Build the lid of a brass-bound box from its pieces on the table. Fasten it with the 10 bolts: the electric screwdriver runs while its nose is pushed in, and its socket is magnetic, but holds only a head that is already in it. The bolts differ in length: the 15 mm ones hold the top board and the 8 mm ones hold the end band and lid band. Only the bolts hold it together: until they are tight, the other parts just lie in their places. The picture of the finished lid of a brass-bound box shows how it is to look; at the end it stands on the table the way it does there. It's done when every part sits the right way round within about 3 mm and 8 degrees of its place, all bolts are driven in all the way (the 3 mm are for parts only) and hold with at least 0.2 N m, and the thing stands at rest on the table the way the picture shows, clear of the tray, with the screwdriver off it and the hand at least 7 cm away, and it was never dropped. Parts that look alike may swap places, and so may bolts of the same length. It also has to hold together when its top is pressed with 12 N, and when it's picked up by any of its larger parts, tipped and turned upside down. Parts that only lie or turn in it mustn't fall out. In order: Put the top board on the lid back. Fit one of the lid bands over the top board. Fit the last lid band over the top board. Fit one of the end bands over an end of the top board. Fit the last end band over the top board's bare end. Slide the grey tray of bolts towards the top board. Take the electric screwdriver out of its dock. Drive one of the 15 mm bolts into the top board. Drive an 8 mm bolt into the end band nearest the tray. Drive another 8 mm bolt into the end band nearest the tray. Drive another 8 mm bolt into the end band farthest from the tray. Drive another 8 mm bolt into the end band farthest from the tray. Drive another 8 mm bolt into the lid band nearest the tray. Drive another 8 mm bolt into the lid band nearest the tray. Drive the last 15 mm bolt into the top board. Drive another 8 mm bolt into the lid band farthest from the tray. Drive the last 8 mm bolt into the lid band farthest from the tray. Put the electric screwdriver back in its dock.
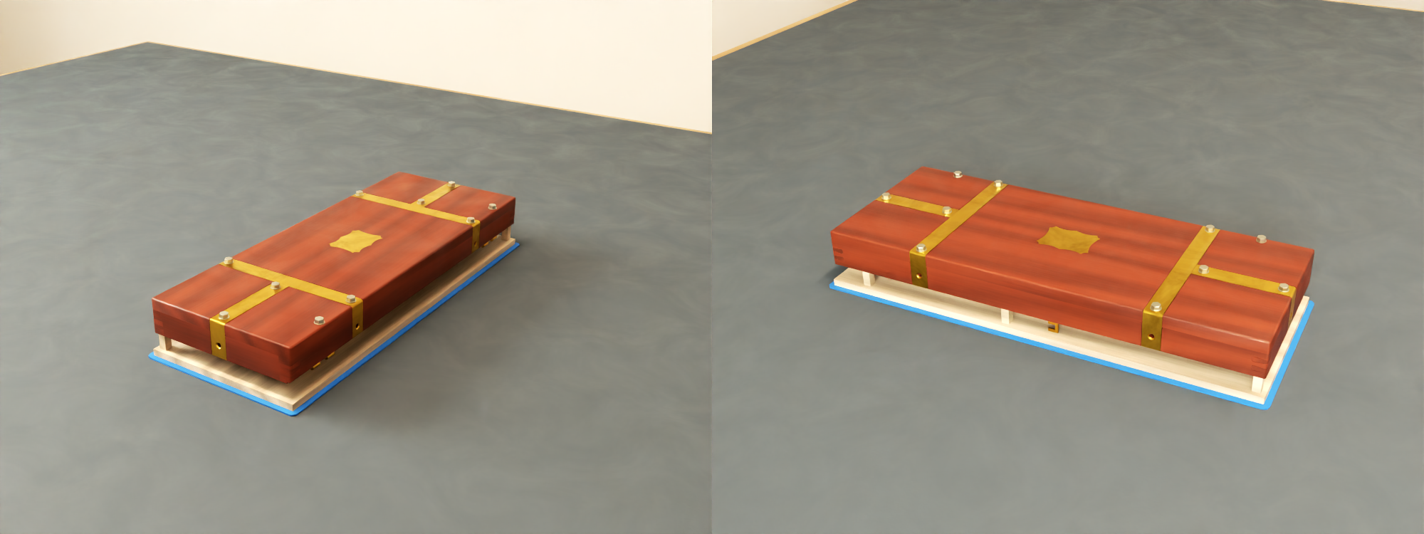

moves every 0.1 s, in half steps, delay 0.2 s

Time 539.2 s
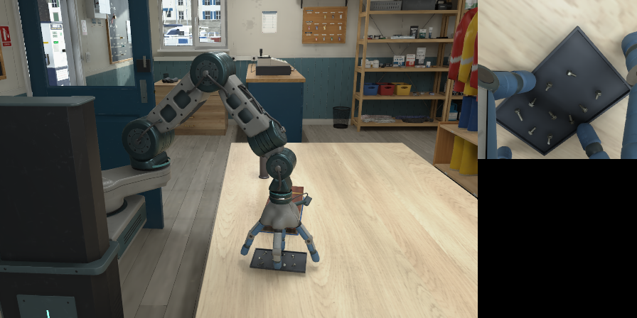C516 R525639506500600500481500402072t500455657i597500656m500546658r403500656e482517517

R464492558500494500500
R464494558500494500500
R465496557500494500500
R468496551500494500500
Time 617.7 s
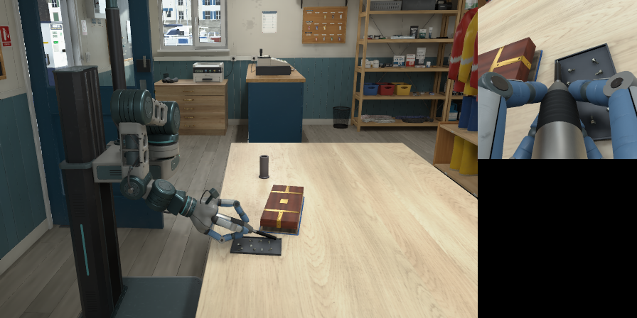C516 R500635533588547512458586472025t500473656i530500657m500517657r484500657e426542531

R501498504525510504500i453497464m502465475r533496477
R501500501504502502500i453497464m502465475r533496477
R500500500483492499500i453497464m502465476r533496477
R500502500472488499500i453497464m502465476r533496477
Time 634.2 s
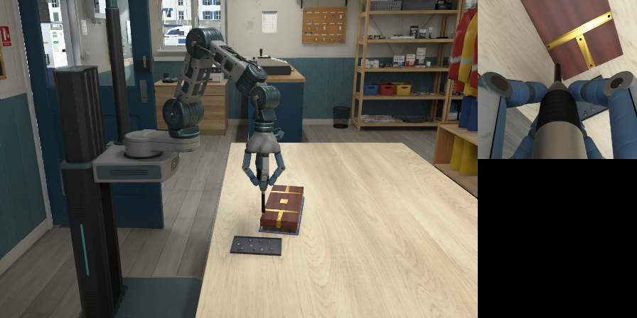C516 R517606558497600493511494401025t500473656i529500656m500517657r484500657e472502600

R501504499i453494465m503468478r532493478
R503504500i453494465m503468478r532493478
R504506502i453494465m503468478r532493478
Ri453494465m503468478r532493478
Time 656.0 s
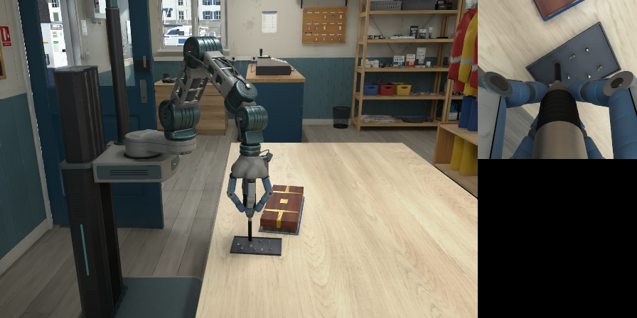C516 R506617531497600494511494401025t500473656i529500656m500517657r484500657e472509580

R521502508t501527485i455491467m505471480r531489478
R522502509t501527485i455491467m505471480r531489478
R521502508t501527485i455491467m505471480r531489478
R519500509t501527485i455491467m505471480r531489478
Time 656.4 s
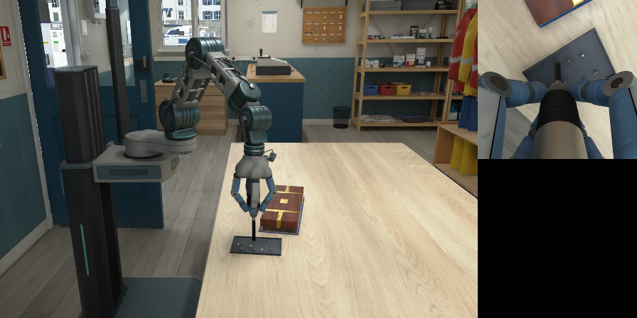C516 R510617532497600494511494401025t500473656i529500656m500517657r484500657e474510581

R521500508t501527485i455491467m505471480r531489478
R521500505t501527485i455491467m505471480r531489478
R524500502499492499500t501527485i455491467m505471480r531489478
R528500498499482499500t501527485i455491467m505471480r531489478
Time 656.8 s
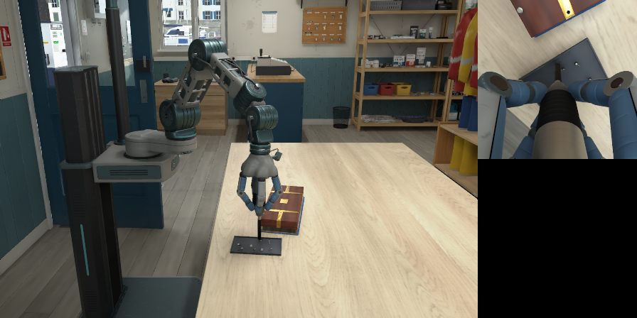C516 R514616533497600494511494401025t500473656i529500656m500517657r484500657e476511581

R531500495500474500500t501527485i455491467m505471480r531489478
R533502491500470500500t501527485i455491467m505471480r531489478
R533502491500468500500t501527485i455491467m505471480r531489478
R534500493499470499500t501527485i455491467m505471480r531489478
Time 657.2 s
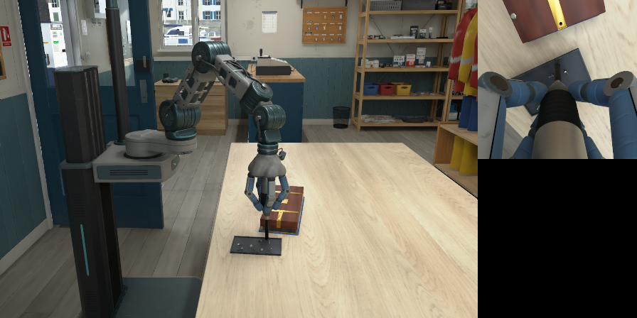C516 R520617532498600493528494404025t500473656i529500656m500517657r484500657e479513580

R530502497499476499500t501527486i455491468m505471480r531489478
R524502502500486500500t501527486i455491468m505471480r531489478
R512500508500492500500t501527485i455491467m505471480r531489478
R504500510t501527485i455491467m505471480r531489478
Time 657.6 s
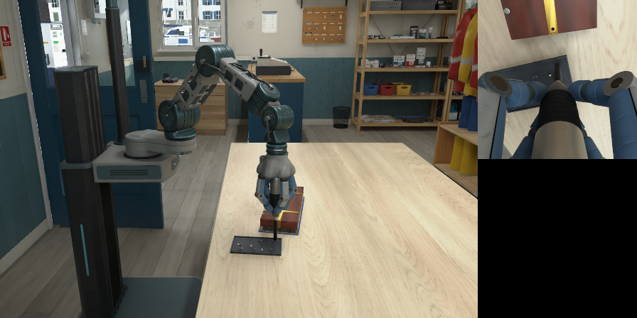C516 R526616532499600493544494410025t500473656i529500656m500517657r484500657e482515579

R498500507t501527486i455491468m505471480r531489478
R497498503t501527486i455491468m505471480r531489478
R499496501t501527486i455491468m505471480r531489478
Rt501527486i455491468m505471480r531489478
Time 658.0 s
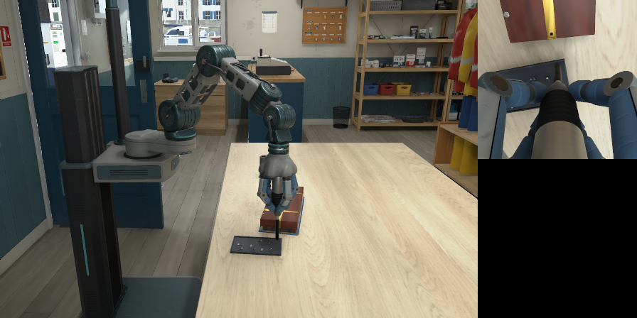C516 R527616533499600492546493411025t500473656i529500656m500517657r484500657e482515580

R499490501i455491468m505471480r531489478
R501482501t501527485i455491468m505471480r531489478
R500484500t501527485i455491468m505471480r531489478
Rt501527486i455491468m505471480r531489478
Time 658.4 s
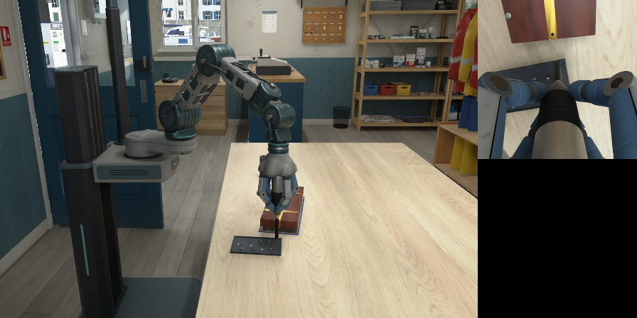C516 R527615533499600492546494411025t500473656i529500656m500517657r484500657e481514581

Rt501527486i455491468m505471480r531489478
Rt501527486i455491468m505471480r531489478
R500496500t501527485i455491468m505471480r531489478
Rt501527485i455491468m505471480r531489478
Rt501527486i455491468m505471480r531489478
Rt501527486i455491468m505471480r531489478
Rt501527485i455491468m505471480r531489478
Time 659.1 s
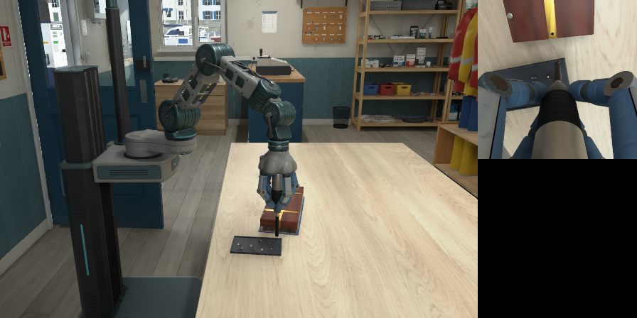C516 R527614533499600492546494411025t500473656i529500656m500517657r484500657e481514581

R500498500501500499500t501527485i455491468m505471480r531489478
R482500495506504486500t501527485i455491468m505471480r531489478
R457502486511508468500t501527486i455491468m505471480r531489478
R436506481517512454500t501527486i455491468m505471480r531489478
R428512482520514446500t501527485i455491468m505471480r531489478
R428522485523514443500t501527485i455491468m505471480r531489478
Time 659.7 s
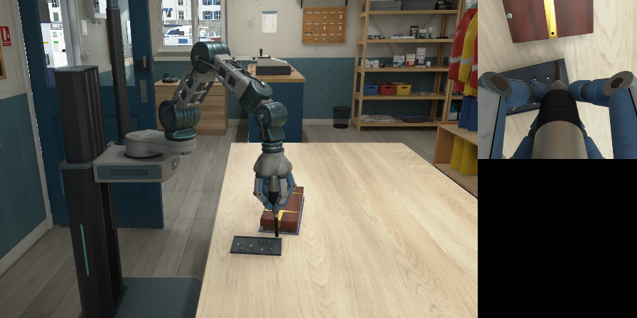C516 R522615531514599497541492409025t500473656i529500656m500517657r484500657e470509576

R431530488523514440500t501527486i455491468m505471480r531489478
R434536491523514440500t501527486i455491468m505471480r531489478
R437540491522514441500t501527486i455491468m505471480r531489478
R441546492522514441500t501527485i455491468m505471480r531489478
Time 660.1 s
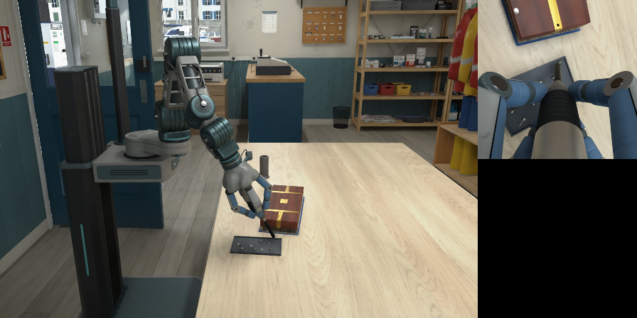C516 R509620528552585508528492404025t500473656i529500656m500517657r484500657e450512558

R448550494521514440500t501527485i455491468m505471480r531489478
R459544497517514451500t501527486i455491468m505471480r531489478e397626413
R470536500511510465500t501527486i455491468m505471480r531489478
R484520504506504480500t501527486i455491468m505471480r531489478
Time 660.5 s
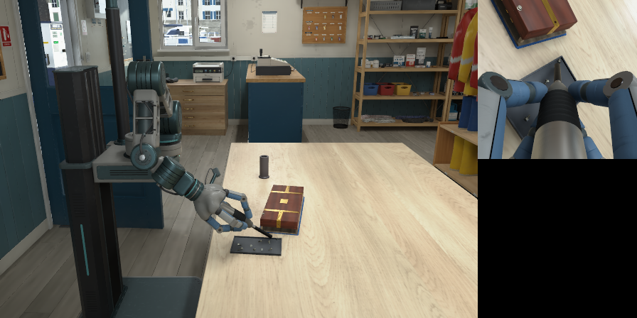C516 R498629527583555512516498401025t500473656i529500656m500517657r484500657e427534534

R494506500503502492500t501527486i455491468m505471480r531489478
Rt501527486i455491468m505471480r531489478
Rt501527486i455491468m505471480r531489478
Rt501527485i455491468m505471479r531489478
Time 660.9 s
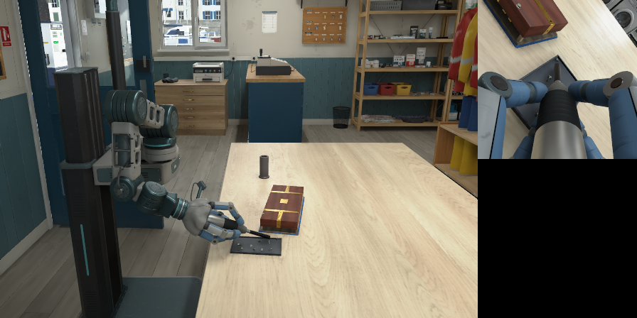C516 R496633527589544511512501401025t500473656i529500656m500517657r484500657e422543531

Rt501527485i455491468m505471479r531489478
Rt501527486i455491468m505471480r531489478
Rt501527485i455491468m505471480r531489478
R499498501t501527485i455491468m505471480r531489478
Rt501527485i455491468m505471480r531489478
Rt501527486i455491468m505471480r531489478
Rt501527486i455491468m505471480r531489478
Rt501527485i455491468m505471480r531489478
Rt501527485i455491468m505471480r531489478
Rt501527485i455491468m505471480r531489478
Rt501527485i455491468m505471480r531489478
Rt501527485i455491468m505471480r531489478
Rt501527486i455491469m505471480r531489478
Rt501527486i455491469m506471480r531489478
Rt501527485i455491468m506471480r531489478
Rt501527485i455491468m506471480r531489478
Rt501527486i455491469m506471480r531489478
Rt501527486i455491469m506471480r531489478
Rt501527486i455491469m506471480r531489478
Rt501527486i455491469m506471480r531489478
Rt501527486i455491469m506471480r531489478
Rt501527486i455491469m506471480r531489478
Rt501527486i455491469m506471480r531489478
Rt501527486i455491469m506471480r531489478
R504502502t501527486i455491469m506471480r531489478
R514506503t501527486i455491469m506471480r531489478
R520508506t501527486i455491469m506471480r531489478
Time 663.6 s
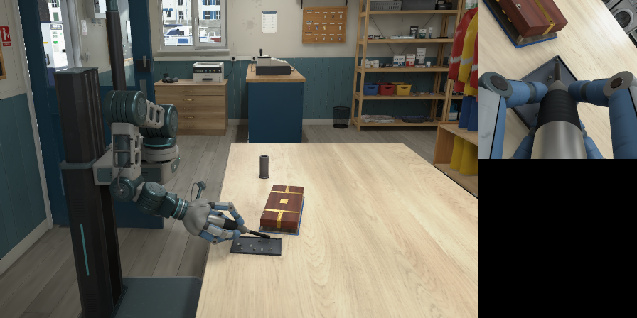C516 R496633527589544511512501401025t500473656i529500656m500517657r484500657e422543531

R518506505t501527486i455491469m506471480r531489478
R514504503t501527486i455491469m506471480r531489478
R511502503t501527486i455491469m506471480r531489478
R508500503t501527486i455491469m506471480r531489478
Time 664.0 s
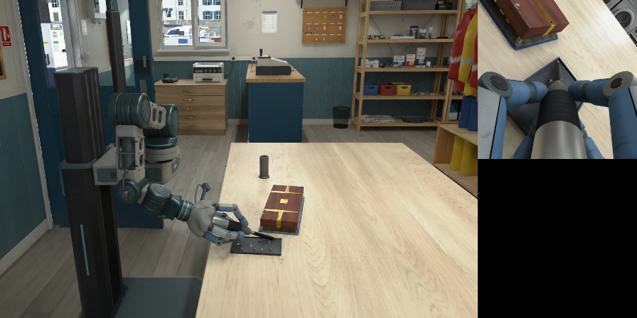C516 R499635528589544511512501401025t500473656i529500656m500517657r484500657e426545531

R506500503500500503500t501527486i455490469m506471480r531489478
R507500504t501527486i455490469m506471480r531489478
R507502504t501527486i455490469m506471480r531489478
R506502503t501527486i455490469m506471480r531489478
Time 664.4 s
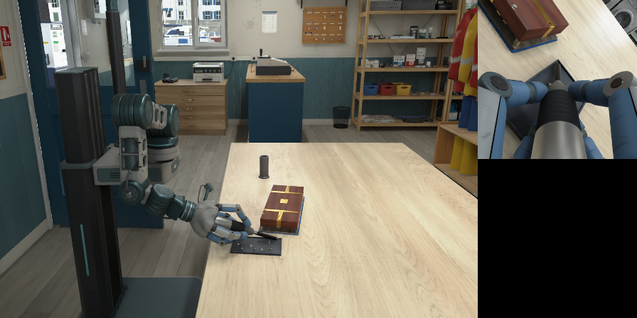C516 R501635528589544511512501401025t500473656i529500656m500517657r484500657e427545531

R506502503t501527486i455490469m506471480r531489478
R507502504506502503500t501527486i455490469m506471480r531489478
R505504506515506505500t501527486i455490469m506471480r531489478
R504504504524510508500t501527486i455490469m506471480r531489478
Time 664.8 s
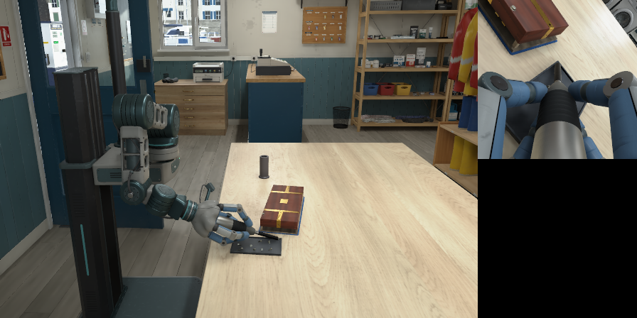C516 R502635529589543511512501401025t500473656i529500656m500517657r484500657e428545531

R503502506531512510500t501527486i455490469m506471480r531489478
R504502507534514510500t501527486i455490469m506471480r531489478
R504504507534514510500t501527486i455490469m506471480r531489478
R504504507534514510500t501527486i455490469m506471480r531489478
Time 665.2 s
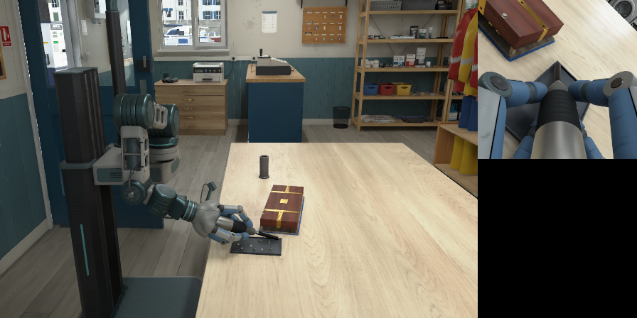C516 R502635529589544512503520402025t500473656i529500656m500517657r484500657e428545531

R503502506534514510500t501527486i455490469m506471480r531489478
R503502506534514510500t501527486i455490469m506471480r531489478
R503502506534512510500t501527486i455490469m506471480r531489478
R503502506534512510500t501527486i455490469m506471480r531489478
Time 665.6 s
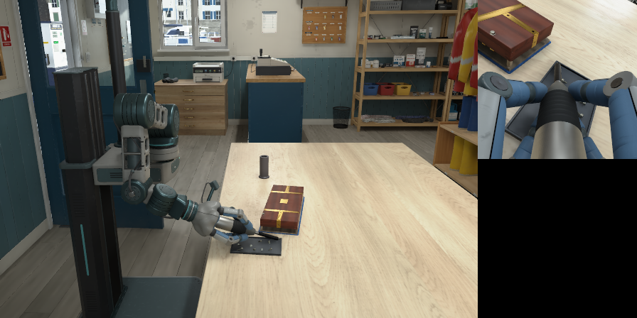C516 R502636529588545513491543410025t500473656i529500656m500517657r484500657e428544531

R503502506534514510500t501527486i455490469m506471480r531489478
R504502507534514510500t501527486i455490469m506471480r531489478
R505502506534514510500t501527486i455490469m506471480r531489478
R504502504535512511500t501527486i455490469m506471480r531489478
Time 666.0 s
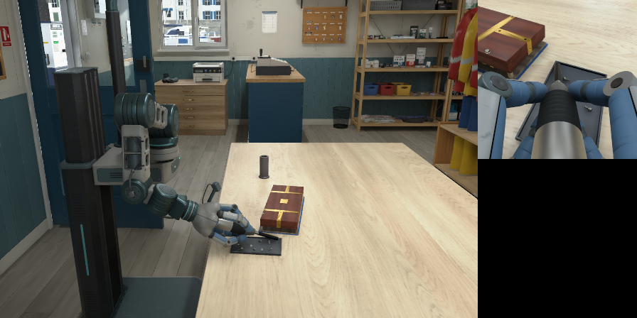C516 R501636530588546515480562425025t500473656i529500656m500517657r484500657e428544531

R504500504535512511500t501527486i455490469m506471480r531489478
R505500506534514510500t501527486i455490469m506471480r530489478
R505500506534514510500t501527486i455490469m506471480r530489478
R505500506527510508500t501527486i455490469m506471480r530489478
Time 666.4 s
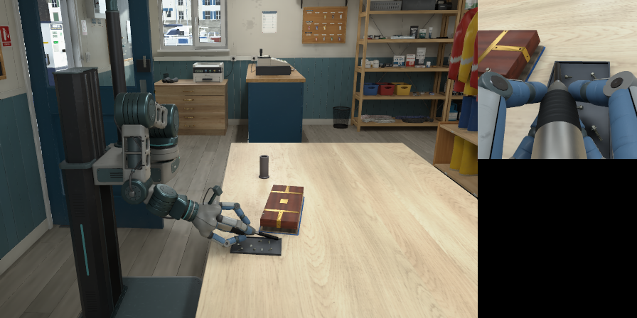C516 R501636530587546517469578445025t500473656i529500656m500517657r484500657e429544531

R506500503510502505500t501527486i455490469m506471480r530489478
R506500503493494501500t501527486i455490469m506471480r530489478
R504500502477488499500t501527486i455490469m506471480r530489478
R506500500469486496500t501527486i455490469m506471480r530489478
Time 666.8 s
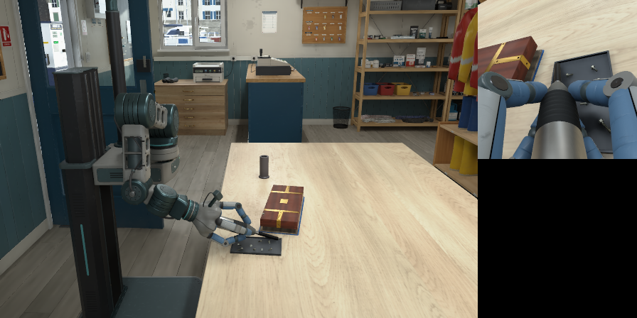C516 R502636531587546518465583457025t500473656i529500656m500517657r484500657e429544531

R504500502466484496500t501527486i455490469m506471480r530489478
R504498499466482496500t501527486i455490469m506471480r530489478
R504498499466482496500t501527486i455490469m506471480r530489478
R506498500466484496500t501527486i455490469m506471480r530489478
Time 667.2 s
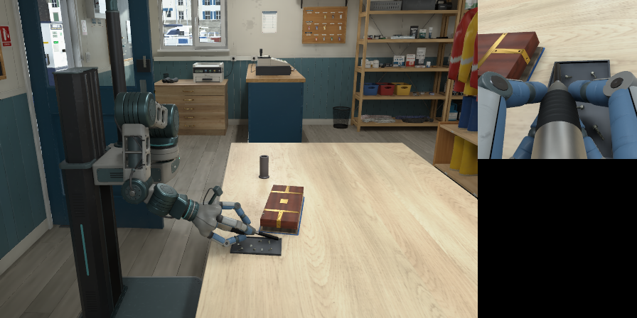C516 R502636530587547516472573437025t500473656i529500656m500517657r484500657e429543531

R506500500468484495500t501527486i455490469m506471480r530489478
R506500500466484493500t501527486i455490469m506471480r530489478
R504500502466482493500t501527486i455490469m506471480r530489478
R503500500466484496500t501527485i455490468m506471480r530489478
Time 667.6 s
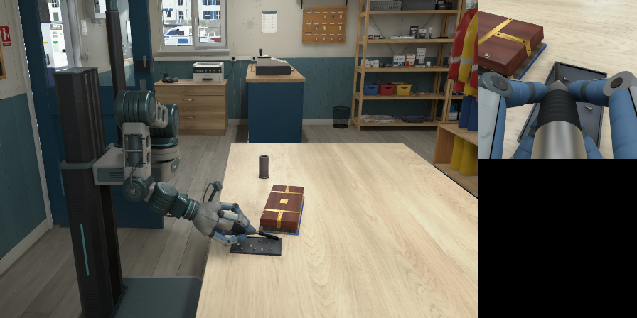C516 R502635530587547515483556419025t500473656i529500656m500517657r484500657e429543531

R503500500466484496500t501527486i455490469m506471480r530489478
R503500500468484495500t501527486i455490469m506471480r530489478
R504500499468484495500t501527486i455490469m506471480r530489478
R504500499466484496500t501527485i455490468m506471480r530489478
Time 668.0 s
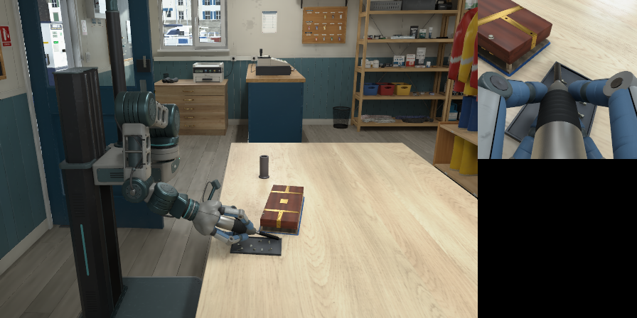C516 R502635529588546513495535406025t500473656i529500656m500517657r484500657e429544531

R504498499465484494500t501527485i455490468m506471480r530489478
R506498500469484496500t501527485i455490469m506471480r530489478
R504496502473488498500t501527486i456490469m506471480r530489478
R504496502482492498500t501527486i456490469m506471480r530489478
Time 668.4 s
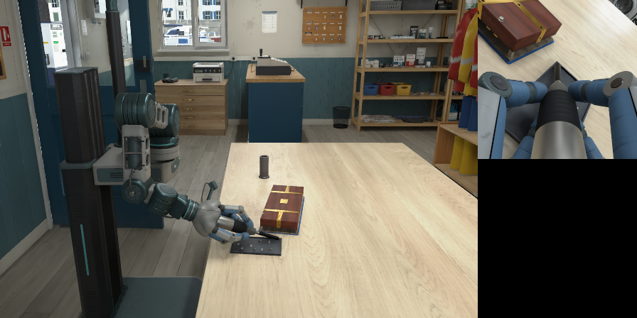C516 R502635529589544511507512401025t500473656i529500656m500517657r484500657e428545531

Rt501527485i456490469m506471480r530489478
Rt501527485i456490469m506471480r530489478
Rt501527485i456490469m506471480r530489478
Rt501527485i456490469m506471480r530489478
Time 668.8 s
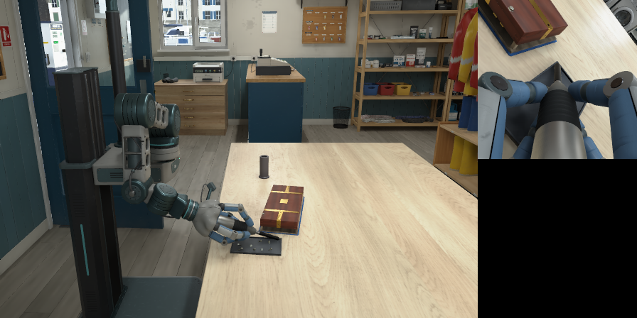C516 R502635528589544511511501401025t500473656i529500656m500517657r484500657e428544531

Rt501527485i456490469m506471480r530489478
Rt501527485i456490469m506471480r530489478
Rt501527485i456490469m506471480r530489478
Rt501527485i456490469m506471480r530489478
R499498501t501527485i456490469m506471480r530489478
R494494500t501527485i456490469m506471480r530489478
R485492498t501527485i456490469m506471480r530489478
R477490496t501527485i456490469m506471480r530489478
R472490493t501527485i456490469m506471480r530489478
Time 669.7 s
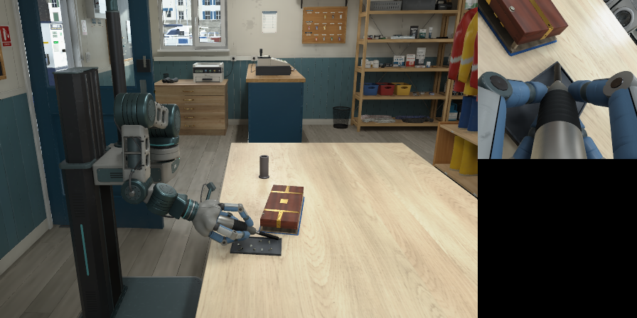C516 R502634529589544511512501401025t500473656i529500656m500517657r484500657e427544531

R473492495500498500500t501527485i456490469m506471480r530489478
R477494496t501527485i456490469m506471480r530489478
Rt501527485i456490469m506471480r530489478
Rt501527485i456490469m506471480r530489478
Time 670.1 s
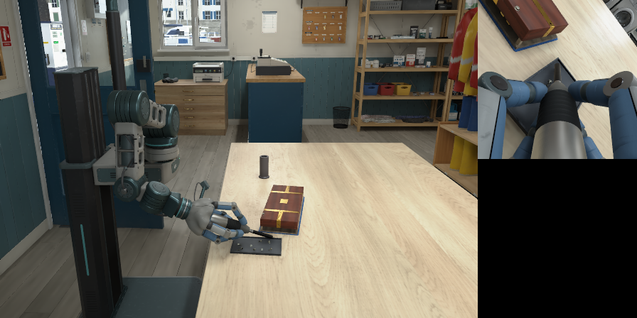C516 R496633528589544511512501401025t500473656i529500656m500517657r484500657e423543531

Rt501527486i456490469m506471480r530489479
Rt501527486i456490469m506471480r530489479
Rt501527485i456490469m506471480r530489478
Rt501527485i456490469m506471480r530489478
Rt501527485i456490469m506471480r530489478
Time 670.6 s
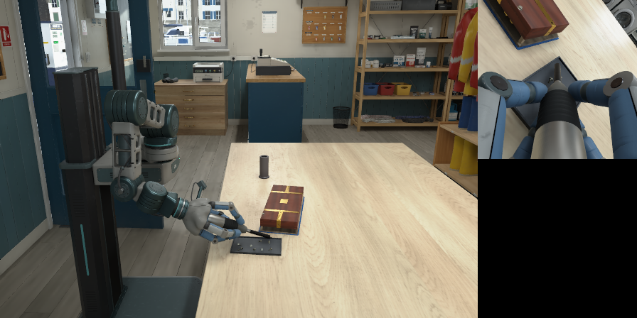C516 R496633527589544512513501401025t500473656i529500656m500517657r484500657e422543531

Rt501527485i456490469m506471480r530489478
Rt501527486i456490469m506471480r530489479
Rt501527486i456490469m506471480r530489479
Rt501527485i456490469m506471480r530489478
Rt501527485i456490469m506471480r530489478
Rt501527485i456490469m506471480r530489478
Rt501527486i456490469m506471480r530489479
Rt501527486i456490469m506471480r530489479
Rt501527485i456490469m506471480r530489478
Rt501527485i456490469m506471480r530489478
Rt501527485i456490469m506471480r530489478
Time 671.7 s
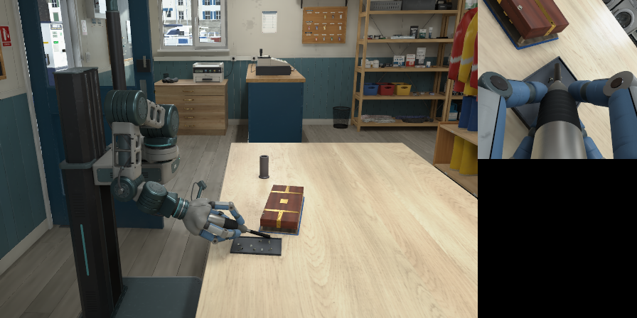C516 R496633527589544512513501401025t500473656i529500656m500517657r484500657e422543531

Rt501527486i456490469m506471480r530489479
Rt501527486i456490469m506471480r530489479
Rt501527485i456490469m506471480r530489478
Rt501527485i456490469m506471480r530489478
Rt501527485i456490469m506471480r530489478
Rt501527486i456490469m506471480r530489479
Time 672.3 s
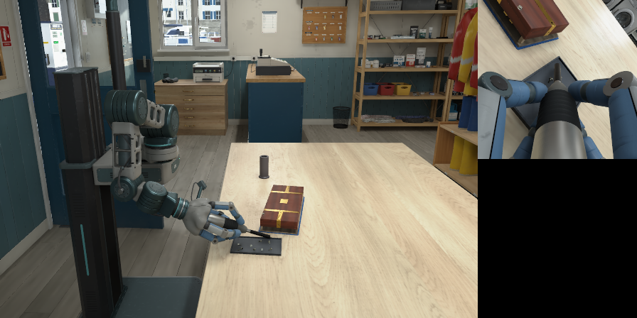C516 R496633527589544512513501401025t500473656i529500656m500517657r484500657e422543531

Rt501527486i456490470m506471480r530489479
Rt501527486i456490470m506471480r530489479
Rt501527486i456490470m506471480r530489479
Rt501527486i456490470m506471480r530489479
Rt501527486i456490470m506471480r530489479
Rt501527486i456490470m506471480r530489479
Rt501527486i456490470m506471480r530489479
Rt501527486i456490470m506471480r530489479
Rt501527486i456490470m506471480r530489479
Rt501527486i456490470m506471480r530489479
Rt501527486i456490470m506471480r530489479
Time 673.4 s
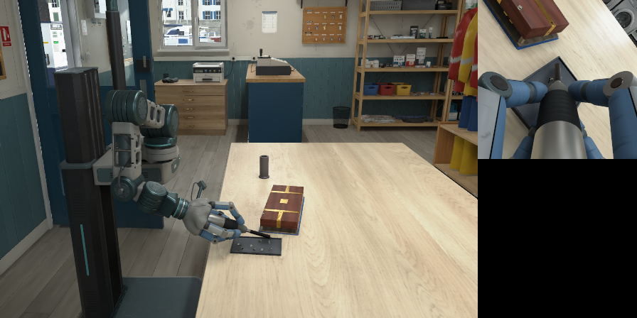C516 R496633527589544512513501401025t500473656i529500656m500517657r484500657e422543531

Rt501527486i456490470m506471480r530489479
Rt501527486i456490470m506471480r530489479
Rt501527486i456490470m506471480r530489479
Rt501527486i456490470m506471480r530489479
Rt501527486i456490470m506471480r530489479
Rt501527486i456490470m506471480r530489479
Rt501527486i456490470m506471480r530489479
Rt501527486i456490470m506471480r530489479
Rt501527486i456490470m506471480r530489479
Rt501527486i456490470m506471480r530489479
Rt501527486i456490470m506471480r530489479
R503482500498500507500t501527486i456490470m506471480r530489479
R506454500496500520500t501527486i456490470m506471480r530489479
R514428503495500532500t501527486i456490470m506471480r530489479
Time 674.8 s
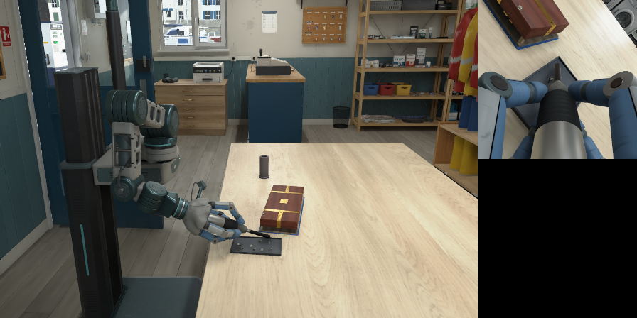C516 R496632527588546511512501401025t500473656i529500656m500517657r484500657e423540532

R524410508491500541500t501527486i456490470m506471480r530489479
R533410518491500546500t501527486i456490470m506471480r530489479
R544420533491500549500t501527486i456490470m506471480r530489479
R556436546493502551500t501527486i456490470m506471480r530489479
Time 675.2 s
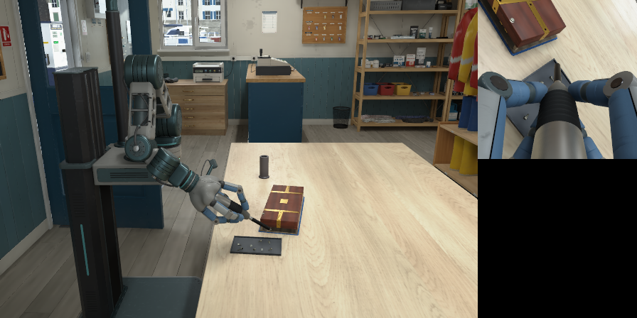C516 R500616529573568508513499401025t500473656i529500656m500517657r484500657e437514554

R569448556491502552500t501527486i456490470m506471480r530489479
R576456564491504552500t501527486i456490470m506471480r530489479
R578464567491504552500t501527486i456490470m506471480r530489479
R580470565490504553500t501527486i456490470m506471480r530489479
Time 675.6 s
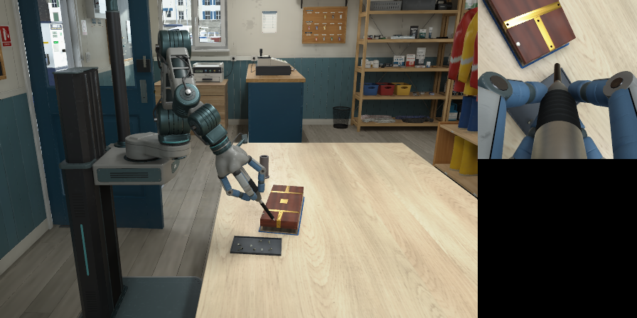C516 R512606540543590503512497401025t500473656i529500656m500517657r484500657e454503584

R584476564490504553500t501527486i456490470m506471480r530489479
R578482561491504546500t501527486i456490470m506471480r530489479
R563490550493502537500t501527486i456490470m506471480r530489479
R541494533495502524500t501527486i456490470m506471480r530489479
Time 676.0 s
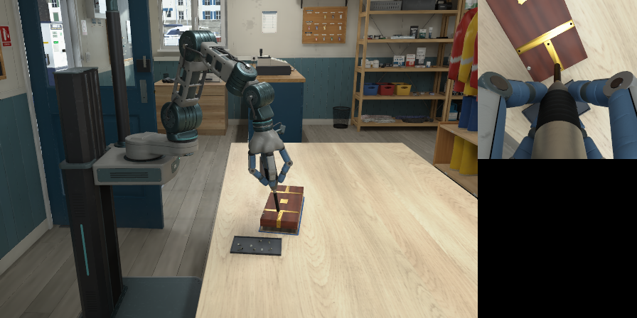C516 R527602553507600496511495401025t500473656i529500656m500517657r484500657e471505596

R521496516t501527486i456490470m506471480r530489479
Rt501527486i456490470m506471480r530489479
Rt501527486i456490470m506471480r530489479
Rt501527486i456490470m506471480r530489479
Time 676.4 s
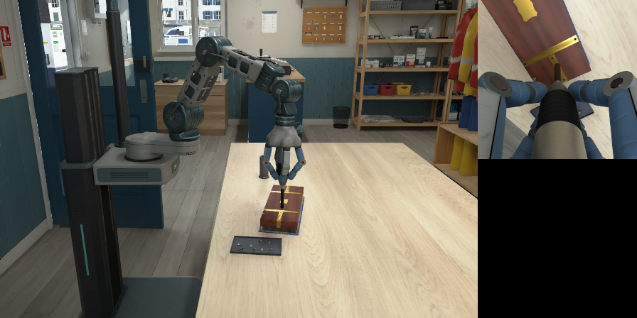C516 R532601557496600494511494401025t500473656i529500656m500517657r484500657e479509598

R500498500t501527486i456490470m506471480r530489479
Rt501527486i456490470m506471480r530489479
Rt501527486i456490470m506471480r530489479
Rt501527486i456490470m506471480r530489479
Rt501527486i456490470m506471480r530489479
Rt501527486i456490470m506471480r530489479
Rt501527486i456490470m506471480r530489479
Rt501527486i456490470m506471480r530489479
Rt501527486i456490470m506471480r530489479
Rt501527486i456490470m506471480r530489479
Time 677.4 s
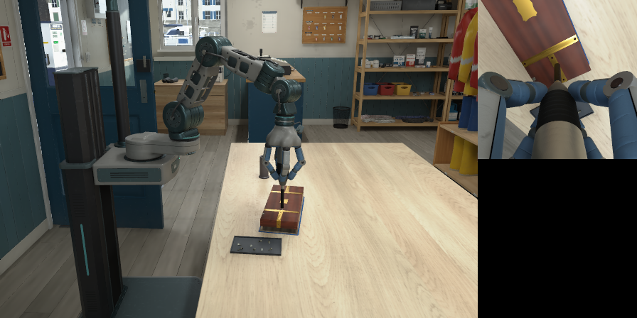C516 R532601557497600494511494401025t500473656i529500656m500517657r484500657e479509598

Rt501527485i456490470m506471480r530489479
Rt501527485i456490470m506471480r530489479
Rt501527486i456490470m506471480r530489479
Rt501527486i456490470m506471480r530489479
Rt501527485i456490469m507471479r530489479
Rt501527485i456490470m507471480r530489479
Rt501527485i456490470m507471480r530489479
Rt501527485i456490470m507471480r530489479
Rt501527485i456490470m507471480r530489479
Rt501527485i456490470m507471480r530489479
